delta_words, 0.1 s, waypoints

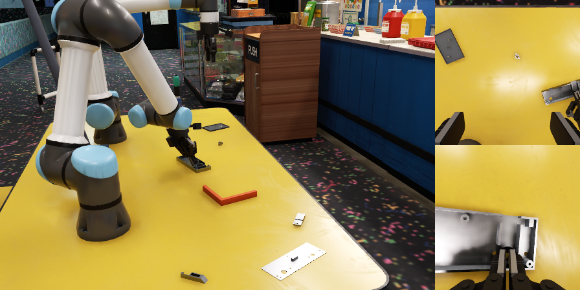R -112 577 1527, 39 92 -5, 57 -29 -77, 2. L -36 249 1829, 0 100 0, 21 0 -98, 85. Camera 618, -1 32 95, 100 3 0

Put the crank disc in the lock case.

R down 4 tipaway 0 close 2 L right 0
